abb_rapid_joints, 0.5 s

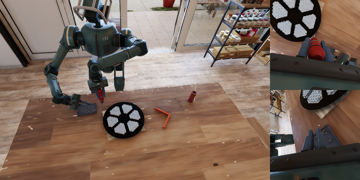R joints 47 30 -51 77 -75 76 -47, 479 -49 84, -19 80 -56, 92 -6 -40, 9. L joints 114 20 -107 86 -81 82 -93, 531 81 262, 23 9 -97, 40 -92 0, 30. Torso joints 363. Base. Camera 1100 282 983, -66 1 -75, -2 100 4
T_ROB_R: MoveAbsJ [46.8,29.8,-51.2,77.3,-75.4,75.6,-46.9], vmax, fine, tool0;
T_ROB_R: g_MoveTo 9.1;
T_ROB_L: MoveAbsJ [113.6,19.6,-107.4,86.1,-81.4,81.9,-92.9], vmax, fine, tool0;
T_ROB_L: g_MoveTo 29.6;
Set_torso [362.8];
Set_base [0.0,0.0,0.0];

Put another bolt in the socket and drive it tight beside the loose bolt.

T_ROB_R: MoveAbsJ [56.3,31.9,-62.6,84.5,-92.1,78.2,-5.7], vmax, fine, tool0;
T_ROB_R: g_MoveTo 9.6;
T_ROB_L: MoveAbsJ [109.2,24.1,-108.8,85.7,-85.9,76.5,-106.2], vmax, fine, tool0;
T_ROB_L: g_MoveTo 0.0;
Set_base [0.0,-0.1,0.0];
